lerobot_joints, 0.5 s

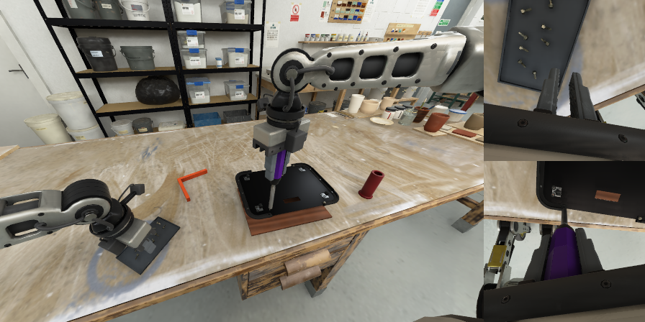R joints 129 51 -117 115 -66 85 42, 380 -209 242, 0 0 -100, 26 -96 0, 29. L joints 87 42 -103 111 -100 67 31, 419 125 56, 9 -14 -99, -64 -77 5, 15. Torso joints 354. Base. Head -20 35. Camera 123 -30 484, 77 -28 -57, -34 -94 0
{"right_j1.pos": 129.3, "right_j2.pos": 51.1, "right_j3.pos": -116.8, "right_j4.pos": 115.4, "right_j5.pos": -66.3, "right_j6.pos": 85.0, "right_j7.pos": 42.3, "right_grip.pos": 26, "left_j1.pos": 87.1, "left_j2.pos": 42.4, "left_j3.pos": -103.4, "left_j4.pos": 110.7, "left_j5.pos": -99.9, "left_j6.pos": 66.9, "left_j7.pos": 30.6, "left_grip.pos": 14, "t1.pos": 354.2, "forward.pos": 0.0, "left.pos": 0.0, "turn_left.pos": 0.0, "pan.pos": -20.1, "tilt.pos": 35.1}

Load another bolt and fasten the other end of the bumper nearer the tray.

{"right_j1.pos": 129.4, "right_j2.pos": 51.1, "right_j3.pos": -116.7, "right_j4.pos": 115.4, "right_j5.pos": -66.1, "right_j6.pos": 85.0, "right_j7.pos": 42.3, "right_grip.pos": 0, "left_j1.pos": 86.9, "left_j2.pos": 42.0, "left_j3.pos": -105.1, "left_j4.pos": 104.9, "left_j5.pos": -96.7, "left_j6.pos": 74.1, "left_j7.pos": 35.4, "left_grip.pos": 14, "t1.pos": 354.3, "forward.pos": 0.0, "left.pos": -0.1, "turn_left.pos": 0.0, "pan.pos": -20.0, "tilt.pos": 35.1}
